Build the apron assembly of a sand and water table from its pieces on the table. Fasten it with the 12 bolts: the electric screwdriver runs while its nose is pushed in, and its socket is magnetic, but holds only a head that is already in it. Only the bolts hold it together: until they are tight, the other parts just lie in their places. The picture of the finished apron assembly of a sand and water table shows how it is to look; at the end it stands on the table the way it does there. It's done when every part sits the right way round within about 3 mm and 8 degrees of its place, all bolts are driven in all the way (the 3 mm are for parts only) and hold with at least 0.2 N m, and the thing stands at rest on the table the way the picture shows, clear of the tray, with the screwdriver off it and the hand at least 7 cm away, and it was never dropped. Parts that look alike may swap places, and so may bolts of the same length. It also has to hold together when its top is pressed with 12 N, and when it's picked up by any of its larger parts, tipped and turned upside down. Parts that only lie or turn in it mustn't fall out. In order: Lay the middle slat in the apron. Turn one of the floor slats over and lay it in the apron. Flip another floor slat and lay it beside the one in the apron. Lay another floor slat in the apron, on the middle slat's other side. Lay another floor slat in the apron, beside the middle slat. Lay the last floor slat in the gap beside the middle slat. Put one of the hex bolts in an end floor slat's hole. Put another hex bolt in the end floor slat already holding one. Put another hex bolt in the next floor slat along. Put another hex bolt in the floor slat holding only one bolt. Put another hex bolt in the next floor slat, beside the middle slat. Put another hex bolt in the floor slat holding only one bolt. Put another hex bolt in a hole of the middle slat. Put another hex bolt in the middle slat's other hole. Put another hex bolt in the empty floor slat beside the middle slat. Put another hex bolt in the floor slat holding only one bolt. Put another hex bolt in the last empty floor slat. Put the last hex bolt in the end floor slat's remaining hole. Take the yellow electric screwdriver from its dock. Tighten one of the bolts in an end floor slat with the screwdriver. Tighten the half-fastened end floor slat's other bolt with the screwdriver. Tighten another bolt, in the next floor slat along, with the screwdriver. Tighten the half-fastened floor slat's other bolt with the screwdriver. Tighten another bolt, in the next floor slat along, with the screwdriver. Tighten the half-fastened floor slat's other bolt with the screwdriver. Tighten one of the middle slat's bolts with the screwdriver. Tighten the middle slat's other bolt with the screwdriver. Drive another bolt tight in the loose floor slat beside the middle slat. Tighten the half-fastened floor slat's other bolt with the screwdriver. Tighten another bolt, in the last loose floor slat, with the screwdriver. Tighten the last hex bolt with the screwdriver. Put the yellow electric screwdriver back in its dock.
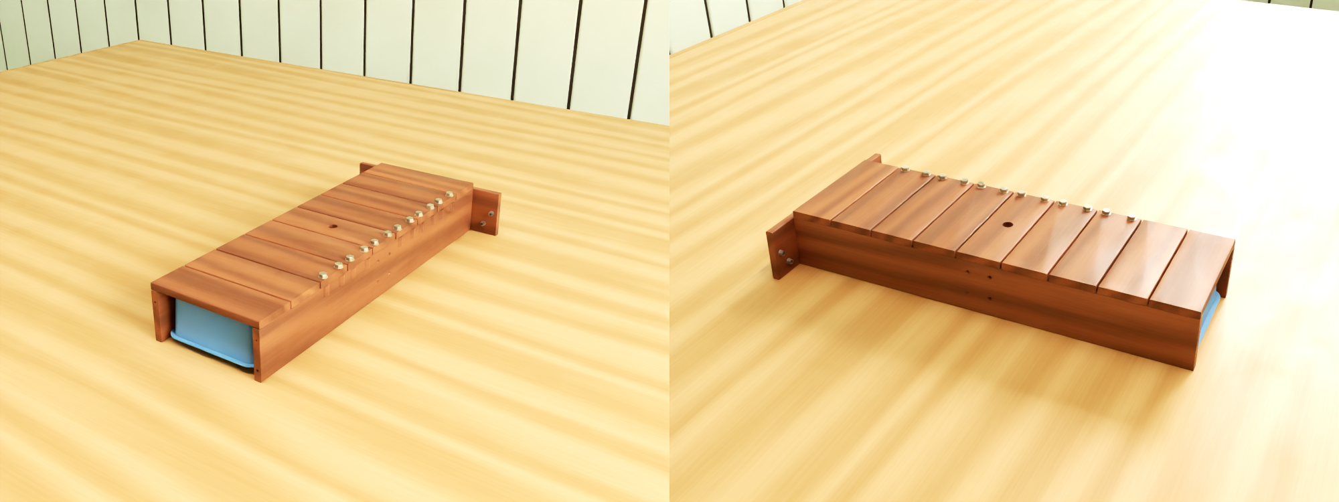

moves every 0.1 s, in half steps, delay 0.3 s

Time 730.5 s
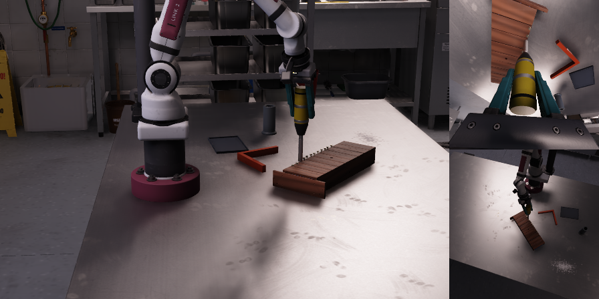C518 R550614674515594531411499546037

hold
hold
hold
hold
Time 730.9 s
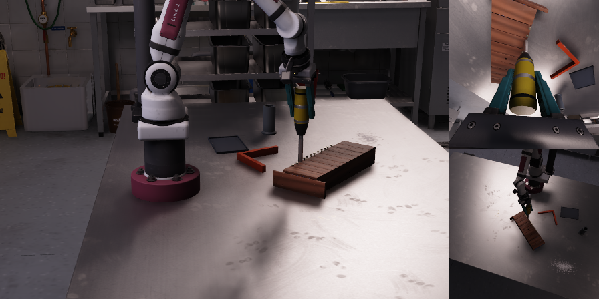C518 R550615674515594531411499546037

R500506502
hold
hold
R500506500
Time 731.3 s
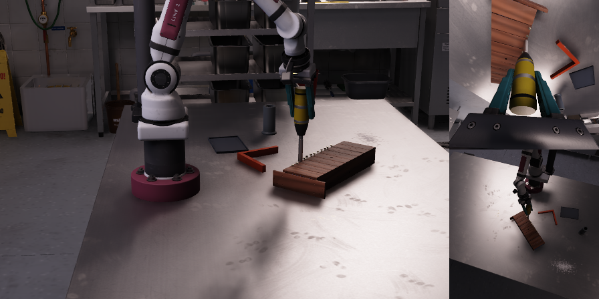C518 R550615674515594531411499546037

hold
hold
hold
hold
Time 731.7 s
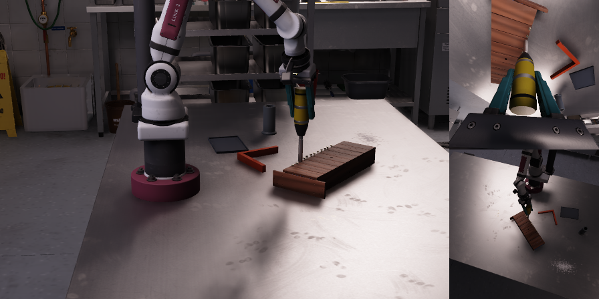C518 R550615674515594531411499546037

hold
hold
R500506500
hold
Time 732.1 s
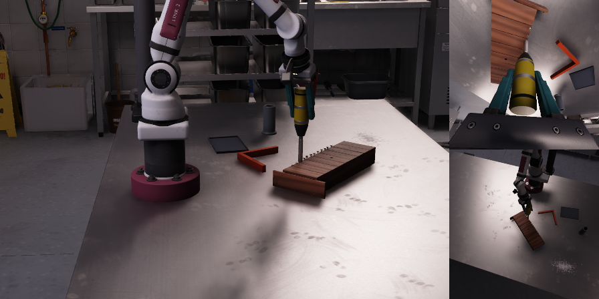C518 R550615674515594531411499546037

hold
hold
R500504500
hold
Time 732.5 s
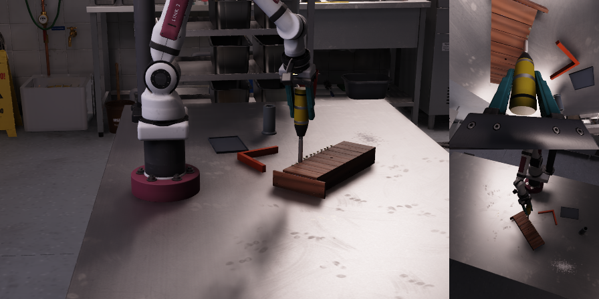C518 R550615674515594531411499545037

hold
hold
hold
hold
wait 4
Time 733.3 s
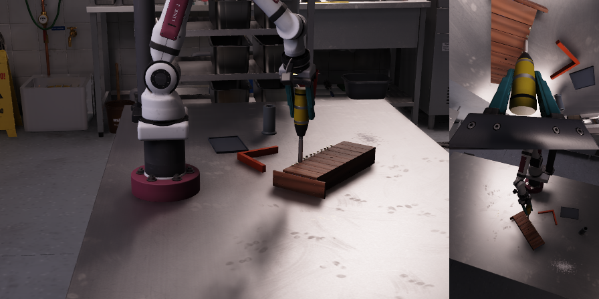C518 R550615674515594531411499546037

hold
hold
hold
hold
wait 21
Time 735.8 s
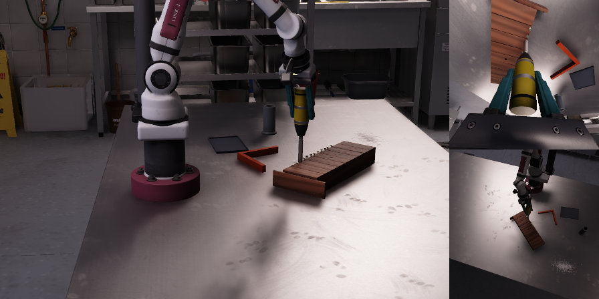C518 R550615674515594531411499546037

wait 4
R502500500496500501500
R507498505493500504500
R513500514488500509500
R519502521482500512500
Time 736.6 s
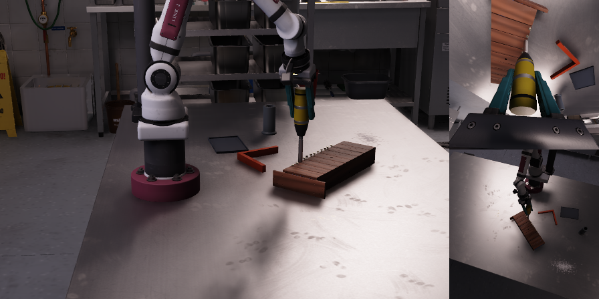C518 R550615674515594531411499546037

R522504528479500515500
R523506532479500517500
R524508528481500516500
R521508522482500514500
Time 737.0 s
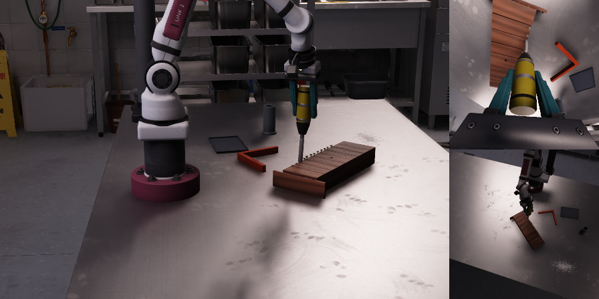C518 R552615676508597522411497546037

R518508517486500511500
R513506512491500506500
R506502507496500501500
R501500504500500498500
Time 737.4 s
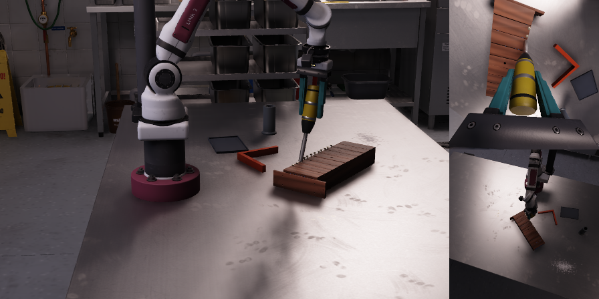C518 R556616682494600505412493547037

R500496502
R500492500
R500488498504500497500
R497484496505500497500
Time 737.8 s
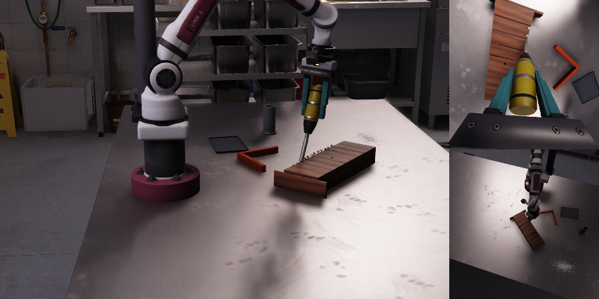C518 R557617683490600499413492548037

R495478495511500492500
R492476491518500486500
R489478486523500483500
R489482484523500481500
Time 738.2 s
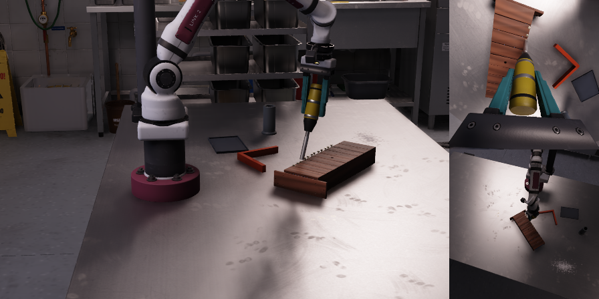C518 R557615683492600501412493547037

R486486482523500481500
R487490484521500481500
R489492486518500486500
R494496489510500490500
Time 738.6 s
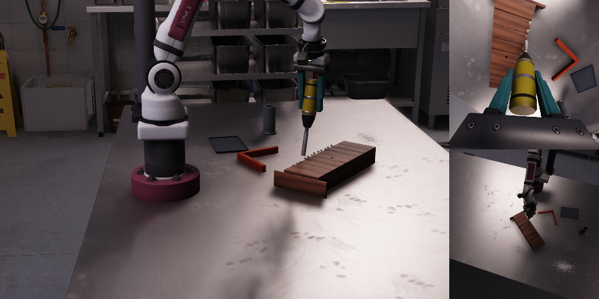C518 R555612681504598517412496547037

R497498495505500495500
R498498498
hold
hold
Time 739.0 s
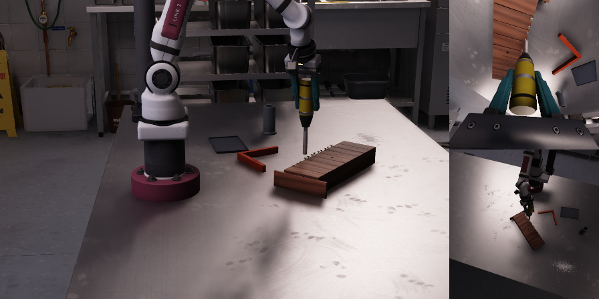C518 R553611678515594529411499546037

hold
hold
hold
hold
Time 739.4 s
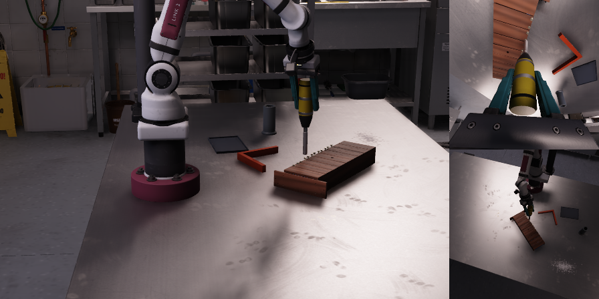C518 R553611678515594530411500546037

hold
hold
hold
hold
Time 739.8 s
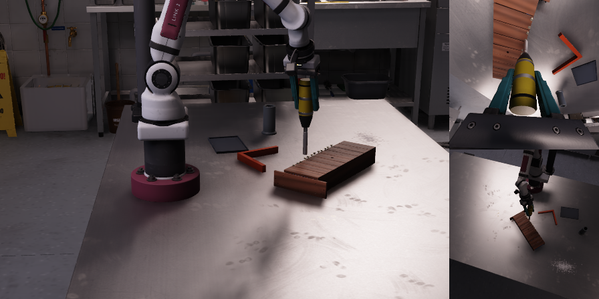C518 R553611678515594530411500546037

hold
hold
hold
hold
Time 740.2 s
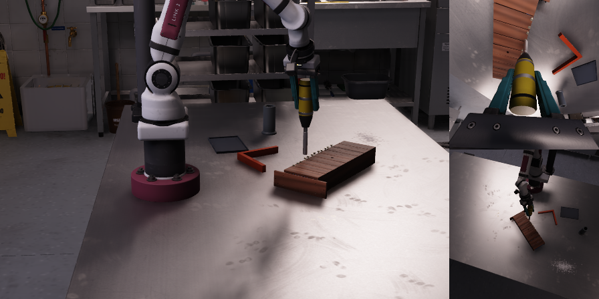C518 R553611678515594530411500546037

hold
hold
hold
hold
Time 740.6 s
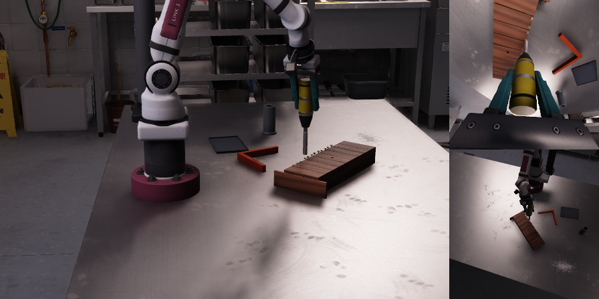C518 R553611678515594530411500546037

hold
hold
hold
hold
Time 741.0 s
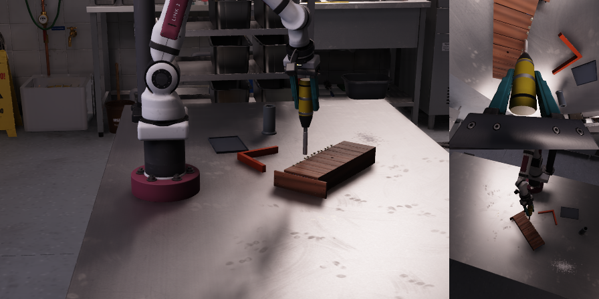C518 R553611678515594530411500546037

hold
hold
hold
hold
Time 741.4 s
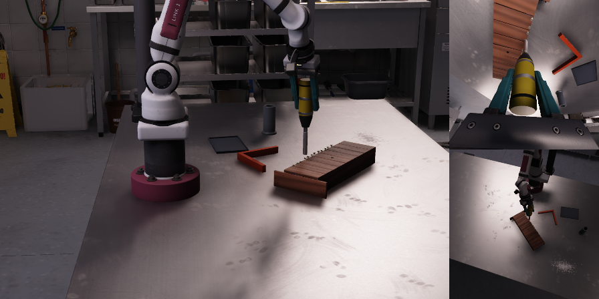C518 R553611678515594530411500546037

hold
hold
hold
hold
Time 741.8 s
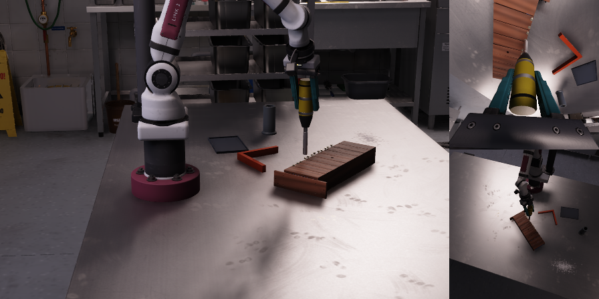C518 R553611678515594530411500546037

hold
hold
hold
hold
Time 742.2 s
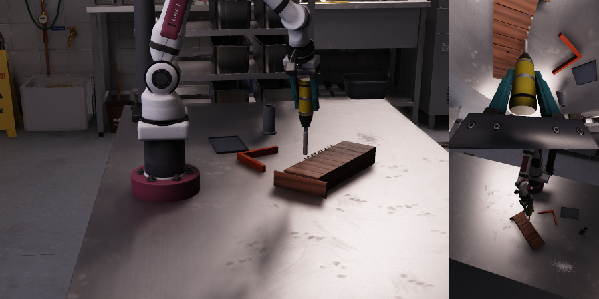C518 R553611678515594530411500546037

hold
hold
hold
hold
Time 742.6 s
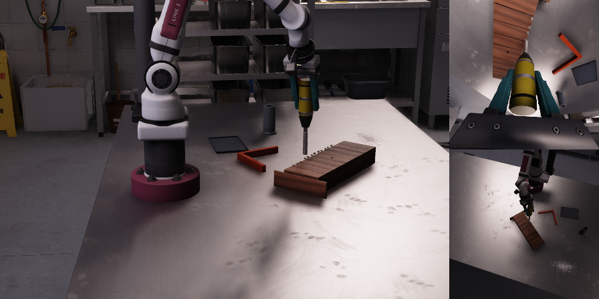C518 R553611678515594530411500546037

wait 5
R502502498
R502506498
R500506498
R500504498
R500502500
R500502500
R500504500
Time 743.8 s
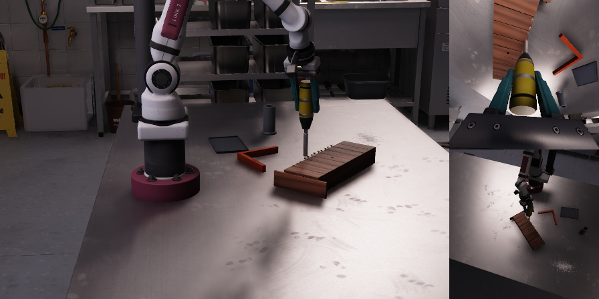C518 R553612677515594530411500546037

R500506500
hold
R498504502
hold
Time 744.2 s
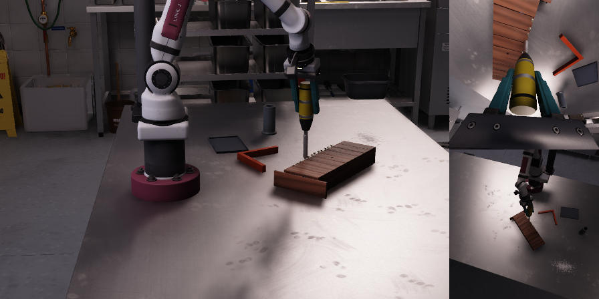C518 R553613677515594530411500546037

R500504502
R500506500
R500506500
R500506500
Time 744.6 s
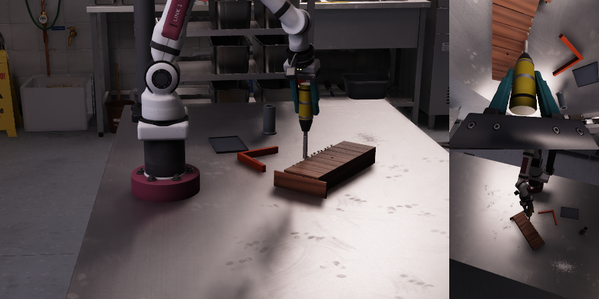C518 R553613678515594530411500546037

R502506502
R500506500
hold
R500504500
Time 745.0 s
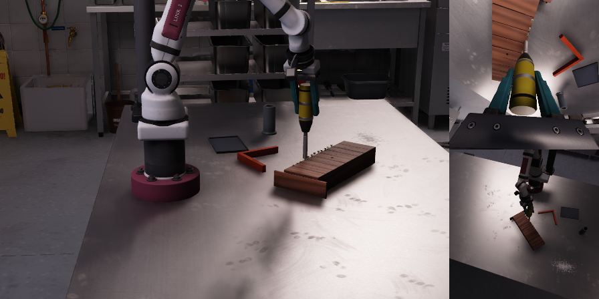C518 R553614678515594530411500546037

hold
hold
R500506502
hold
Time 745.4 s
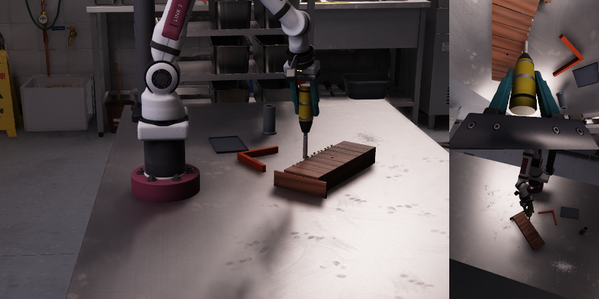C518 R553614678515594530411499546037

hold
R500504500
hold
R500506500
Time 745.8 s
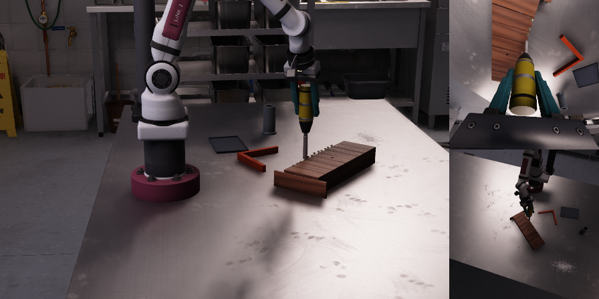C518 R553614678515594530411500546037

hold
hold
hold
hold
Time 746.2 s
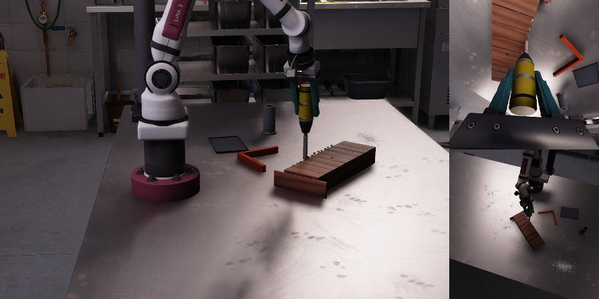C518 R553614678515594530411500546037

hold
hold
hold
hold
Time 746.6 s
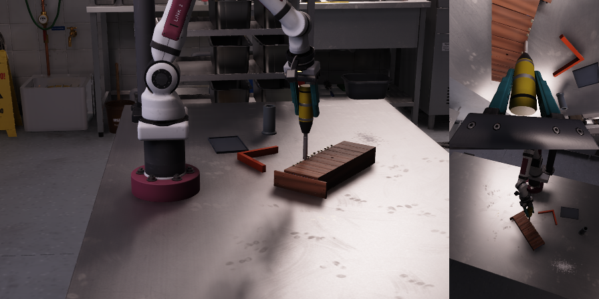C518 R553615678515594530411500546037

hold
hold
hold
R500504500
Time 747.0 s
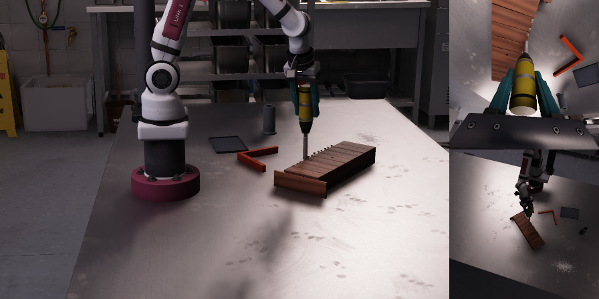C518 R553615678515594530411500546037

hold
R500506500
hold
hold
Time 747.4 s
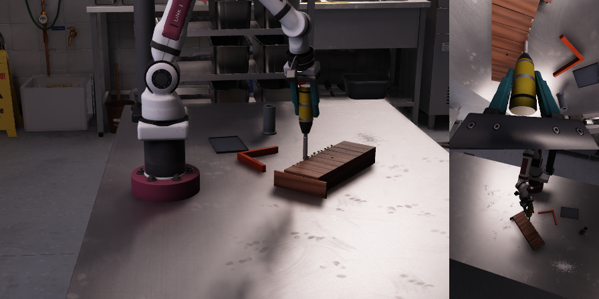C518 R553615678515594530411500546037

hold
R498504502
hold
hold
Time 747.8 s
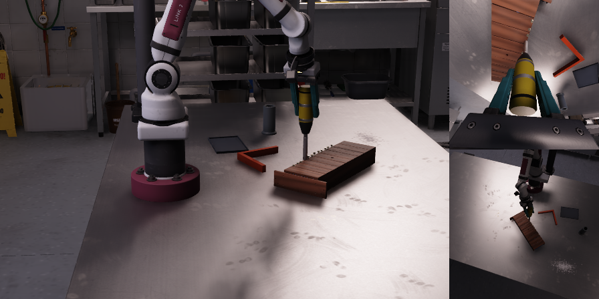C518 R553615678515594530411500546037

R500504500500500500500
hold
hold
hold
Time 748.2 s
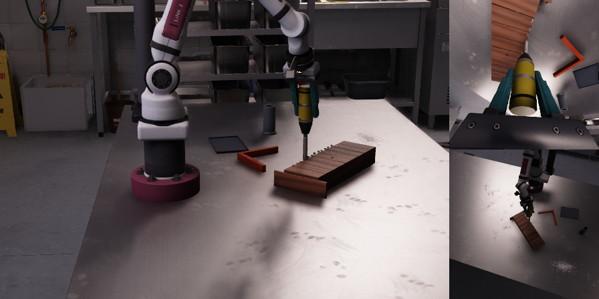C518 R553615678516594530411500546037

hold
R500504500
R502506500
hold
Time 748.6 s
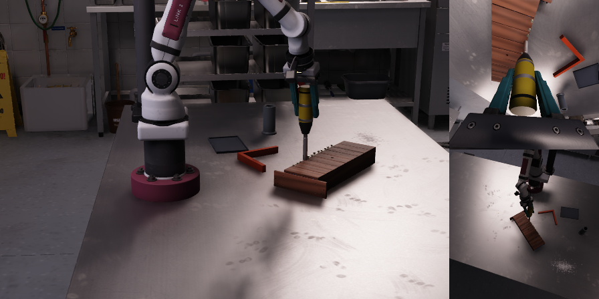C518 R553615678516594530411500546037

hold
R500504500
hold
hold
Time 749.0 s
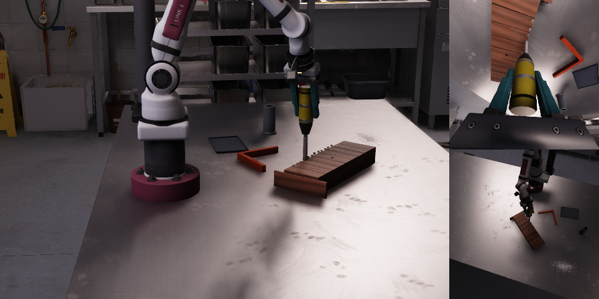C518 R553615678515594530411500545037

hold
hold
hold
hold
hold
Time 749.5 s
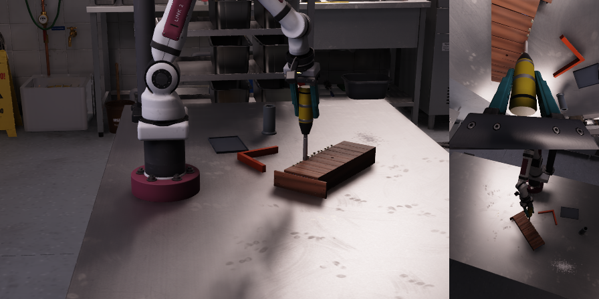C518 R553615678515594530411500546037

hold
hold
hold
hold
hold
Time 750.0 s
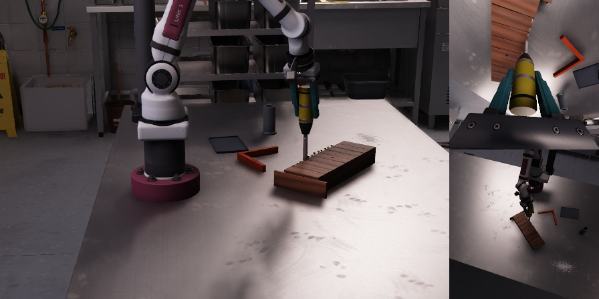C518 R553615678515594530411500546037

hold
hold
hold
hold
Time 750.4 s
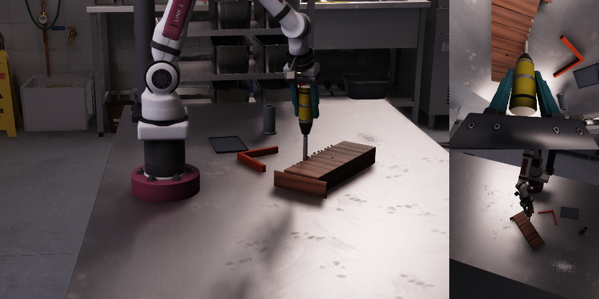C518 R553615678515594530411500546037

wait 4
R502502502498500500500
R505500503496500503500
R508500511491500506500
R513502516486500511500
R519506523482500514500
R522508528481500516500
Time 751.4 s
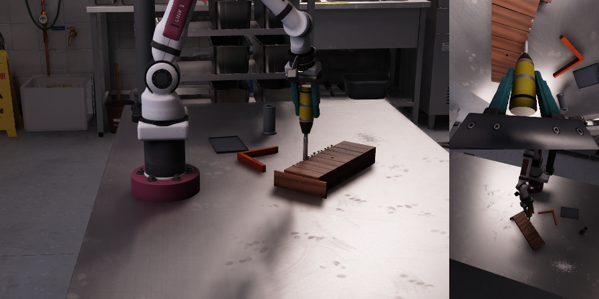C518 R554615678513595528411499546037

R523510530479500517500
R523510530480500514500
R519510525486500511500
R516508519489498508500
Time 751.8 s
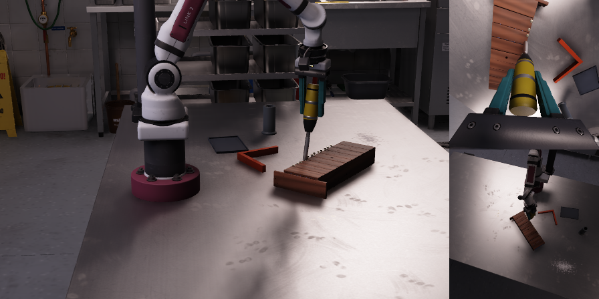C518 R557616682500599511412495547037

R511504512495498503500
R506502507498500500500
R503498504
R502496502
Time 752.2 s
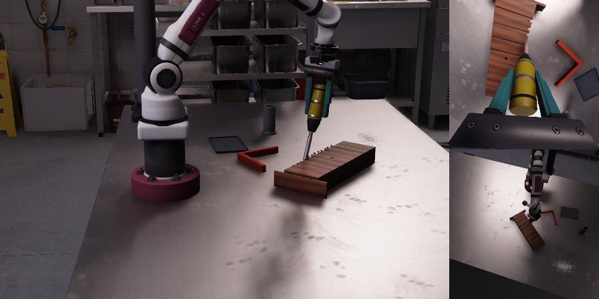C518 R560617687490599498412492547037

R502490500504500497500
R500486498504500497500
R497480496507500494500
R494478491512500489500
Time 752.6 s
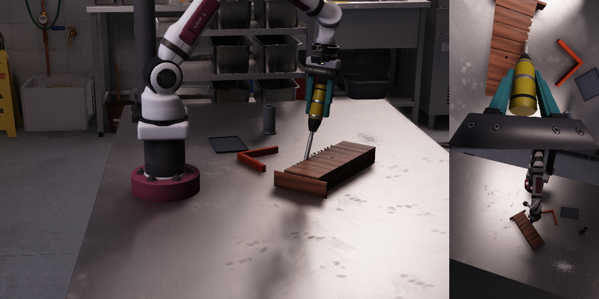C518 R561617687491600498412493547037

R491476488520500486500
R489476484523500483500
R488480480525500481500
R485486479525500481500
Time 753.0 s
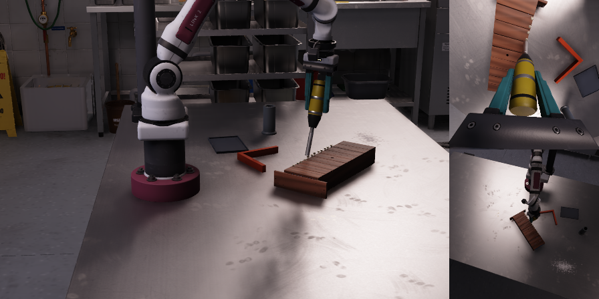C518 R560614686497600505412495547037

R486492480521500483500
R489496484516500487500
R492498491509500492500
hold
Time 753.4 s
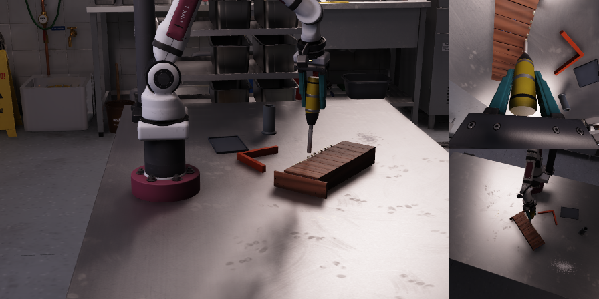C518 R557611682510597524411498546037

hold
hold
hold
hold
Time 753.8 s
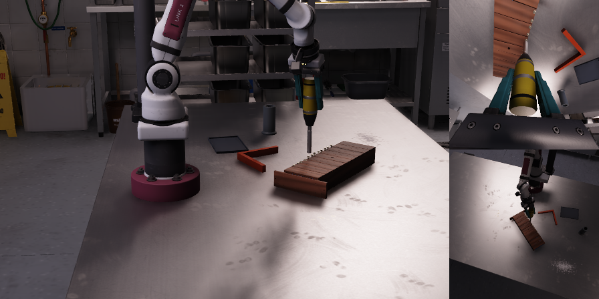C518 R556611681515594529411500546037

hold
hold
R500498498
hold
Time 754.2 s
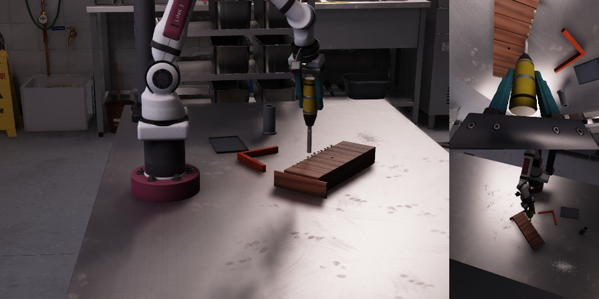C518 R556611681515595529411499546037

hold
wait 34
R498502498
R495506497
R496506499
